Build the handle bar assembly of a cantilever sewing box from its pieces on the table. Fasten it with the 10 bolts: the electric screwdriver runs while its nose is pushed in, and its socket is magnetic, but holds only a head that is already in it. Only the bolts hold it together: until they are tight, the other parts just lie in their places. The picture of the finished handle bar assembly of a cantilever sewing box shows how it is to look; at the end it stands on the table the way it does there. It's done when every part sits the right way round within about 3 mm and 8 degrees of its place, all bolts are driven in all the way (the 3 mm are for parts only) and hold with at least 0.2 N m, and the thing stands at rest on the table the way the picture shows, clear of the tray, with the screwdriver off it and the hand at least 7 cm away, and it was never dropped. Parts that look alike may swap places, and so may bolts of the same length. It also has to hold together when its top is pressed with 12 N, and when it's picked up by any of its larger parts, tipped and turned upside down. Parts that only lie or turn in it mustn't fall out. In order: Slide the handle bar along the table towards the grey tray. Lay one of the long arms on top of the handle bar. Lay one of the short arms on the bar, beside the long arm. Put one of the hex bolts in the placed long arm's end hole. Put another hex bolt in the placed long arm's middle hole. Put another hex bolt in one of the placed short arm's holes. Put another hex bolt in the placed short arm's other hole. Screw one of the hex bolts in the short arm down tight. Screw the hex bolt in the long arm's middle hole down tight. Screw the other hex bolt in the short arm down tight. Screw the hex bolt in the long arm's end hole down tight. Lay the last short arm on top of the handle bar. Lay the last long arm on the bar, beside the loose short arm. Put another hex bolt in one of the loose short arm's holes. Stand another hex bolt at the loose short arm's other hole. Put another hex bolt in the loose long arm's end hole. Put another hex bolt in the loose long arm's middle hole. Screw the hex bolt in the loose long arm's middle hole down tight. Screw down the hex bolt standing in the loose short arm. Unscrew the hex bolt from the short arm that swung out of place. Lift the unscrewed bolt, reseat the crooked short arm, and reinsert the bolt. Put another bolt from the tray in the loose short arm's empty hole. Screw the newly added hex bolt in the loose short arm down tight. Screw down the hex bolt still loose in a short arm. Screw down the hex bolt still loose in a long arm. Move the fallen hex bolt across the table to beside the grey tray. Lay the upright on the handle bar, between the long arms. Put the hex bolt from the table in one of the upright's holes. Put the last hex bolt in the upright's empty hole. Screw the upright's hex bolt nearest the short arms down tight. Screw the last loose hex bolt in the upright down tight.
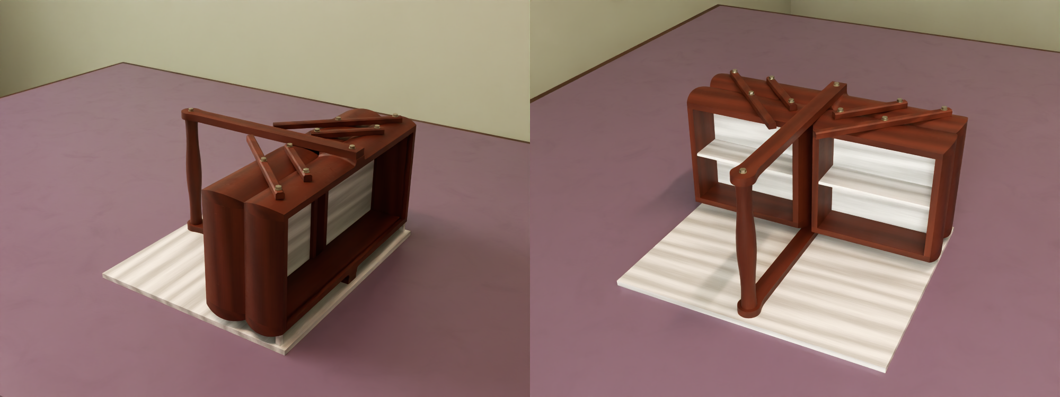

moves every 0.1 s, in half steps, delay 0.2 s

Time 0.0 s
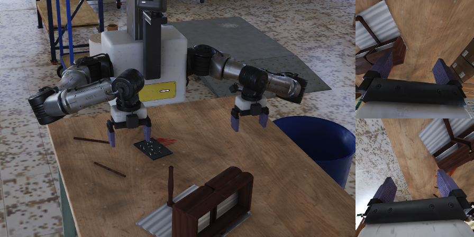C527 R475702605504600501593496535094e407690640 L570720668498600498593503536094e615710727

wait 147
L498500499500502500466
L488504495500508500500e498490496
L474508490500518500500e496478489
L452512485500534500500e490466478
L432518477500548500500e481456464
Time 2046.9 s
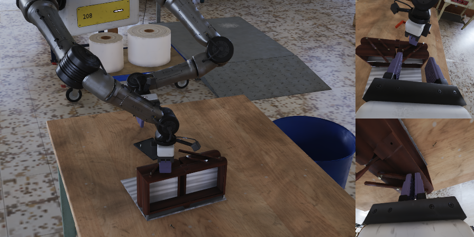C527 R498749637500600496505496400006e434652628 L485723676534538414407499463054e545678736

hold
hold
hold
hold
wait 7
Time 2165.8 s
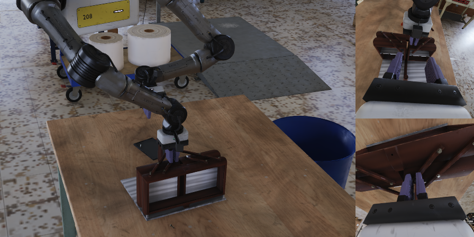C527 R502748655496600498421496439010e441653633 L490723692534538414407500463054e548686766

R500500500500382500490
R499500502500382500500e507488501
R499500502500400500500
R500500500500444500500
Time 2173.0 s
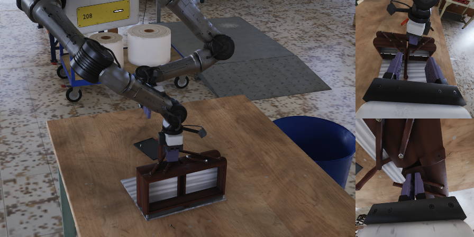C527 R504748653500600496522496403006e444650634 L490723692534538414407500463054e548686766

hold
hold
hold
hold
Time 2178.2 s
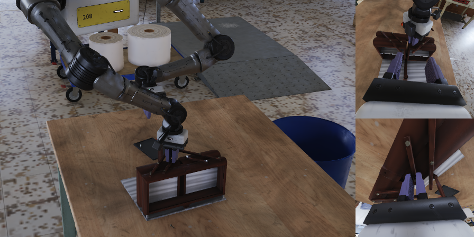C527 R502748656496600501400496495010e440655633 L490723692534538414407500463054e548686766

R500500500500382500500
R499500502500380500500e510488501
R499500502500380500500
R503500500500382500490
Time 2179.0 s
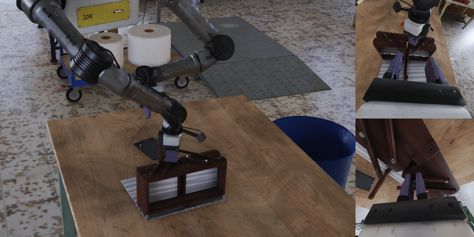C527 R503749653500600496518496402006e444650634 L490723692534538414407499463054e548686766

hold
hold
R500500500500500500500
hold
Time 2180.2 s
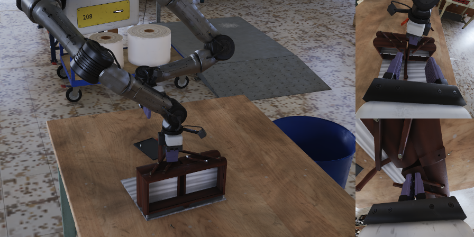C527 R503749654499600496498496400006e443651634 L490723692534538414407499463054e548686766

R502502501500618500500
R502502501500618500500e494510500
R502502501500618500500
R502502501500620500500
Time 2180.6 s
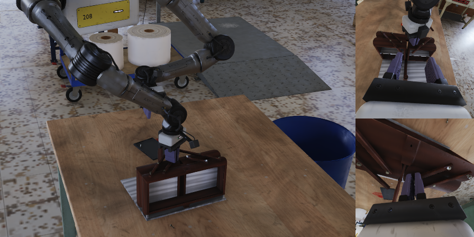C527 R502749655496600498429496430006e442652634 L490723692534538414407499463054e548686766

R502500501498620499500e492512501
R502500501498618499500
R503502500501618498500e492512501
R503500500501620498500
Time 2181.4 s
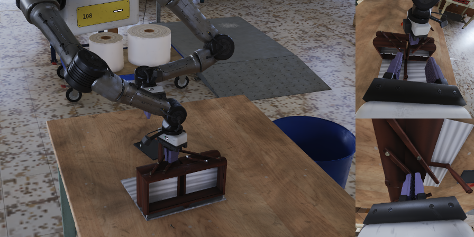C527 R504749657498600504447495585006e438658634 L490723692534538414407499463054e548686766

R504500501500620500500e489516504
R504500501500620500500
R504500501498620499500
R504500498500620497500e488520505
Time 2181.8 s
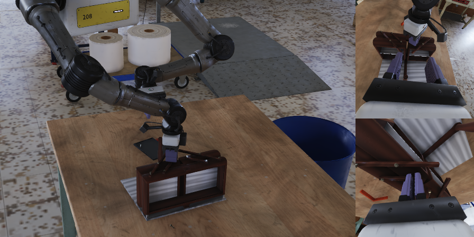C527 R505749656502600503543496590006e436662634 L490723692534538414407499463054e548686766

R504502498500620497500
R504502498498620499500
R504502498498620499500e489522506
R504502498498618499500
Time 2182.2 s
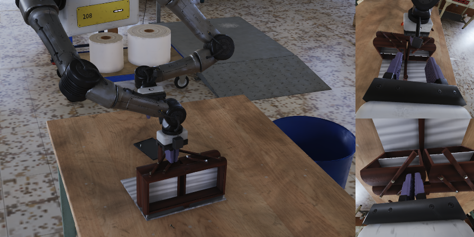C527 R506749655504600501594496533006e432667636 L490723692534538414407499463054e548685766

R503502500498618499500
R503502500498620499500e485524511
R501502498500610497514
R501500498501530498504
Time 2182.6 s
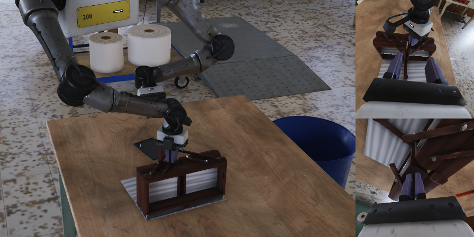C527 R505749654502600497579496439006e430672638 L490723692534538414407499463054e548686766

R503500500500438500500e508484494
R503498500498390499500
R500498500500380500500
R498498499500380500500e513472488
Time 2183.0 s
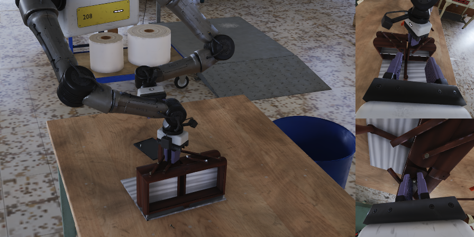C527 R506748654504600498594495468020e431670637 L490723692534538414407500463054e548686766

R500500500500382500500
R501500498500382500500
R500500500500380500500e514476493
R500498500500380500500
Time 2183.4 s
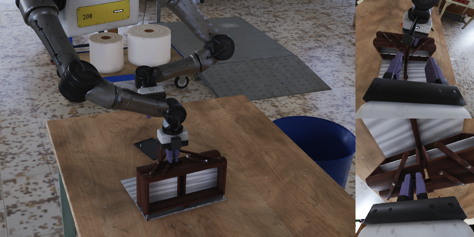C527 R506748655504600502584495553010e433666635 L490723692534538414407500463054e548686766

R500498500500382500500
R499500502500382500500e514480496
R500500500500380500500
R501498498499380502500
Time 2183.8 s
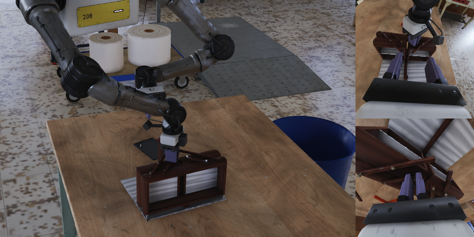C527 R505748657502600504511496599010e436661634 L490723692534538414407499463054e548686766

R500500500500382500500e514482499
R500500500500382500500
R500500500500380500500
R500500500500380500500e513484501
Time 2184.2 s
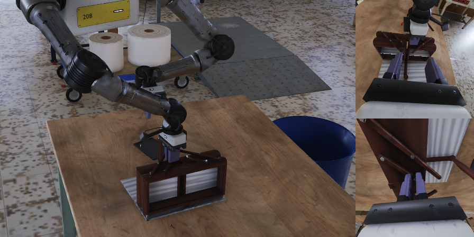C527 R504748657498600503422496562010e438657633 L490723692534538414407500463054e548686766

R500500500500380500500
R500500500500380500500
R500500500500382500500e510486501
R500498500500382500500
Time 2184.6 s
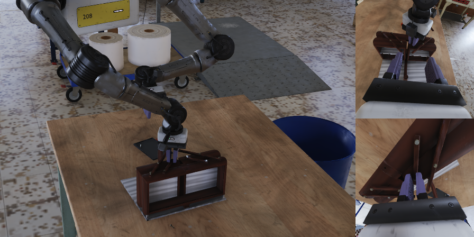C527 R502748656496600500403496477010e440654633 L490723692534538414407499463054e548686766

R500498500500380500500
R500500500500380500500e509490502
R500502500500380500490
R500502500500380500500
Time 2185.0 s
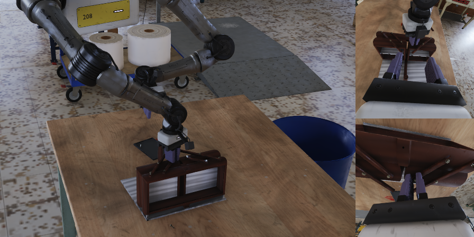C527 R503748654498600497457496410010e442651634 L490723692534538414407499463054e548686766

R500502500500386500500e507490501
R500500500500426500500
R500500500500472500500
hold
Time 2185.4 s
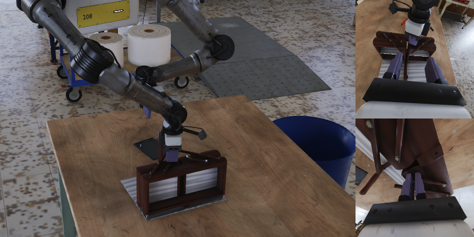C527 R504748653500600496522496403006e444650634 L490723692534538414407499463054e548686766

hold
hold
hold
hold
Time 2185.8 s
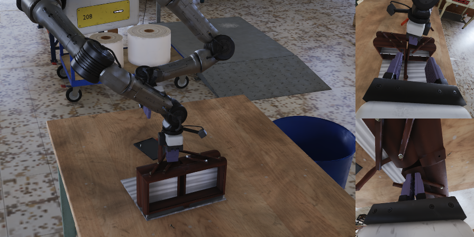C527 R504748653500600496522496403006e444650634 L490723692534538414407500463054e548686766

hold
hold
hold
hold
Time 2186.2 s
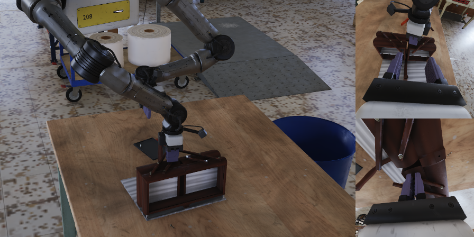C527 R504748653500600496522496403006e444650634 L490723692534538414407500463054e548686766

R500500500500512500500
R500500500500554500500
R500502500500596500500e494506500
R500502500500616500500
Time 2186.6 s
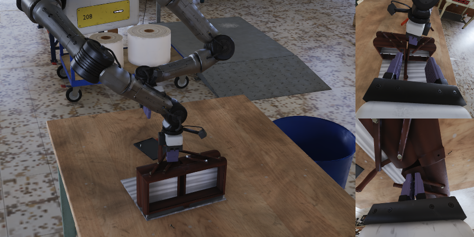C527 R503748654499600496505496400006e443651634 L490723692534538414407500463054e548686766

R500502500500620500500
R502502501500618500500e493508499
R502502501500618500500
R502502501498620499500
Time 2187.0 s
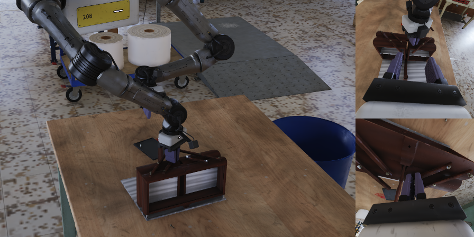C527 R502748655496600498419496441006e442652634 L490723692534538414407499463054e548686766

R502502501498620499500e491512498
R502502501501620498500
R503502503501618498500e492512501
R503502503500618500500
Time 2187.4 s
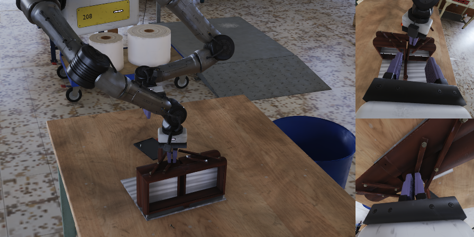C527 R502748656496600502401496516006e440655633 L490723692534538414407499463054e548686766

R504502501500618500500
R504502501500620497500e489516501
R504502501500620497500
R504502501500620497500
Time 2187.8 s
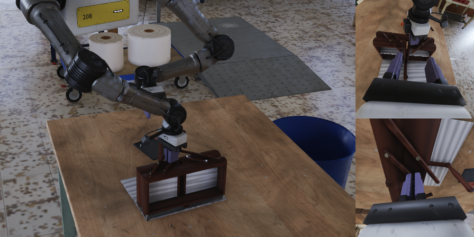C527 R504749657499600504460496592006e438658634 L490723692534538414407499463054e548686766

R506502500498620499500e490518505
R506502500498620499500
R504502498500620497500e489520504
R504502498500618497500
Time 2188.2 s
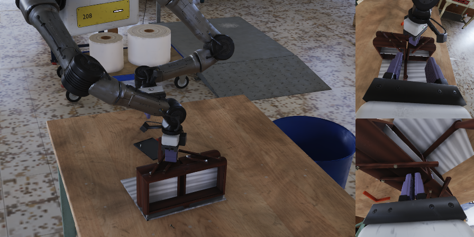C527 R505749656502600503548496588006e436662634 L490723692534538414407499463054e548685766

R504502498498618499500
R504502498498620499500e491522508
R504502498500620497500
R504502498500620497500
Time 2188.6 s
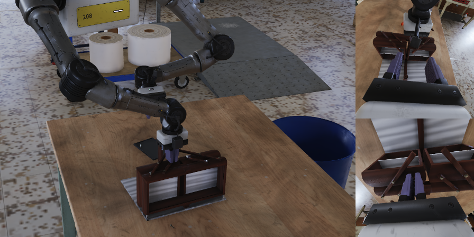C527 R506749655504600500596496529006e433666635 L490723692534538414407499463054e548686766

R503502497500620500500e488524511
R503502497500618500500
R503502497498596499514
R501500498498512499504e500500500
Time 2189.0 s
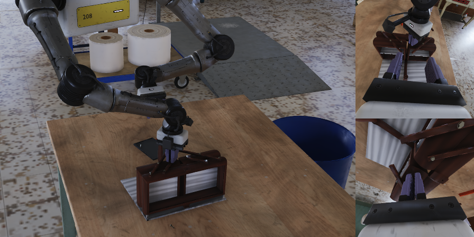C527 R505749654502600497577496436006e430672638 L490723692534538414407499463054e548686766

R501500498498426499500
R501498498500386500500
R498496499500378500500e513472485
R500498500500380500500
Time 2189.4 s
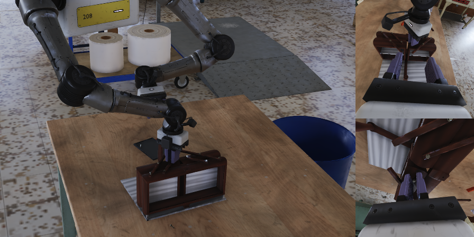C527 R506748654504600499598496483010e431670637 L490723692534538414407500463054e548686766

R498498499500380500500e514474491
R500500500500380500500
R500500500500380500500
R500500500500382500500e515476495
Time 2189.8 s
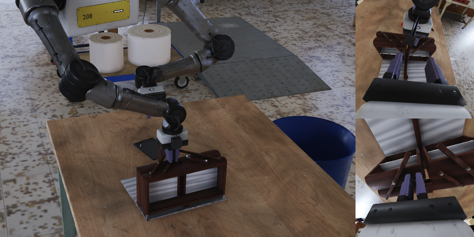C527 R506748656504600502575496567010e433664634 L490723692534538414407500463054e548686766

R500498500500382500500
R501498498500380500500
R500502500500380500500e514482499
R500502500500382500500
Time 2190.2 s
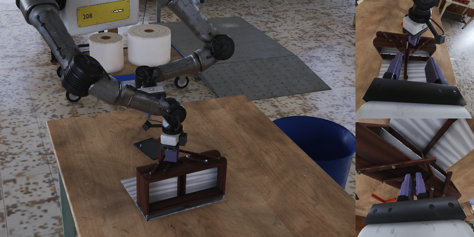C527 R505748657501600505495496600010e436660634 L490723692534538414407500463054e548686766

R501500498499382502500
R500500500499380502500e513484501
R500500503500380500500
R500498500500380500500
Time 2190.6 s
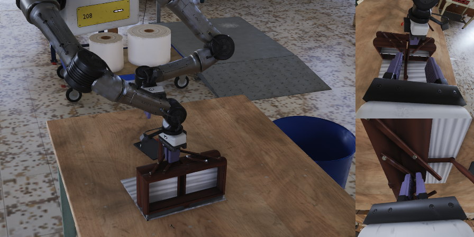C527 R503748657497600503419496558010e439656634 L490723692534538414407499463054e548686766

R500500500500380500500e511484499
R500500500500380500500
R500498500500382500500
R500500500500382500500e509488502
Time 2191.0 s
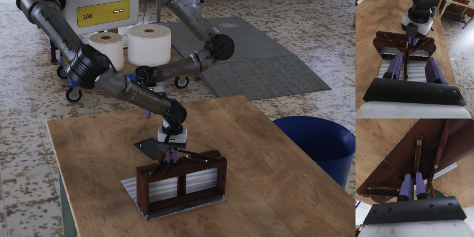C527 R502748656496600500404496473010e441653633 L490723692534538414407500463054e548686766

R500502500500380500500
R500502500500380500500
R498502499500380500490e509490502
R498502499500380500500
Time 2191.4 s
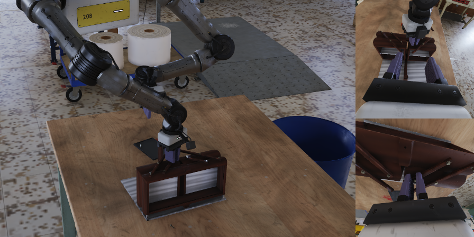C527 R503749654498600497461496408010e442652634 L490723692534538414407500463054e548686766

R500500500500392500500
R500500500500436500500
hold
R500500500500498500500
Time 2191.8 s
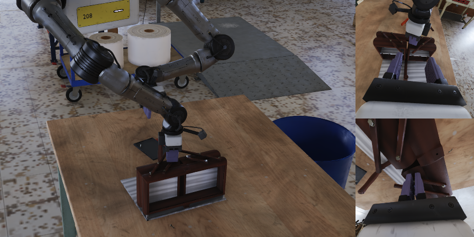C527 R504749653500600496522496403006e443650634 L490723692534538414407500463054e548686766

hold
hold
hold
hold
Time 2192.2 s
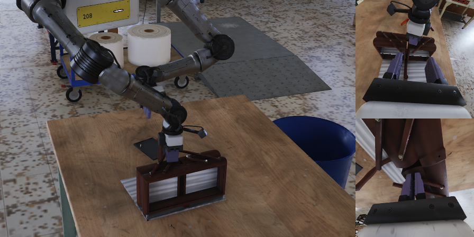C527 R504749653500600496522496403006e443650634 L490723692534538414407500463054e548686766

hold
hold
hold
R500500500500502500500
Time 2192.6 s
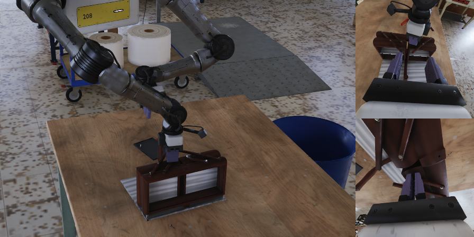C527 R504749653500600496522496403006e443650634 L490723692534538414407500463054e548686766

R500500500500540500500e503498500
R500502500500588500500
R500502500500612500500
R499502502500618500500e494508500
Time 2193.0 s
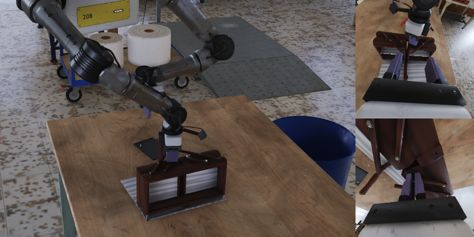C527 R503749654499600496480496402006e443651634 L490723692534538414407499463054e548686766

R500502500500620500500
R502502501500620500500
R502502501500620500500e494512500
R502502501500620500500
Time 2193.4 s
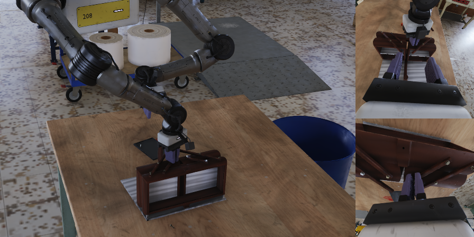C527 R502749655496600498417496445006e441653634 L490723692534538414407499463054e548685766

R502502501500620500500e493512499
R503502503500618500500
R503502503501618498500
R503502503500620497500e492512501
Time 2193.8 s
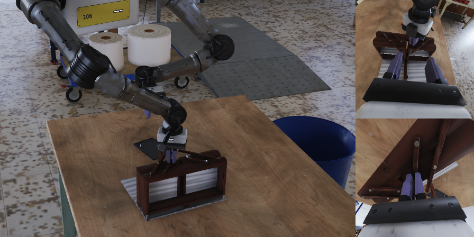C527 R502749656496600502405495531006e440655634 L490723692534538414407499463054e548686766

R503502503498620499500
R506502502500620500500
R506502502501620498500e490518502
R506502502500620497500
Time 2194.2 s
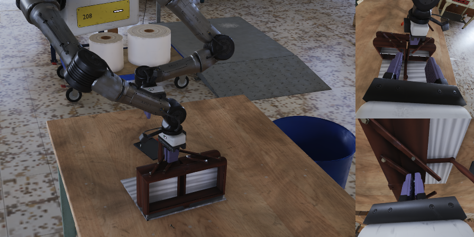C527 R504749657499600504465496593006e438658634 L490723692534538414407499463054e548686766

R507502501500618497500
R506502500500620497500e488520505
R506502500500620497500
R506502500498620499500
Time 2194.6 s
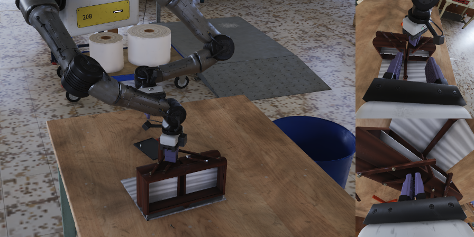C527 R505749656502600503551496586006e435662634 L490723692534538414407499463054e548686766

R504502498498620499500e489522506
R505502497498620499500
R504502495498620499500e488522508
R503500497498620499500
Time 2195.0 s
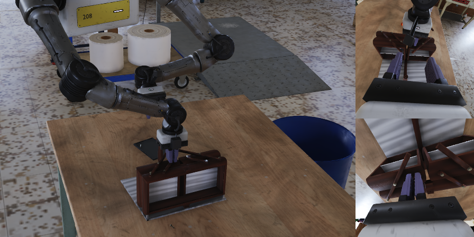C527 R506749655503600500599497514006e433667636 L490723692534538414407499463054e548686766

R503500497498620499500e486524509
R503500497498614499514
R501500498498540499504
R501498498498444499500e507484492
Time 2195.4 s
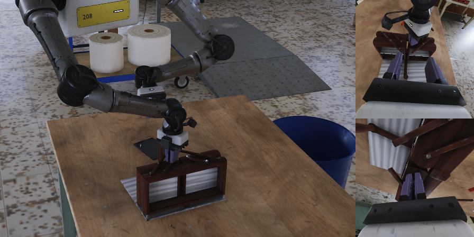C527 R505749654502600497571496429006e430672638 L490723693534538414407499463054e548686766

R501498498500392500500
R500496500500382500500
R499498502500382500500e513474488
R500500500500380500500
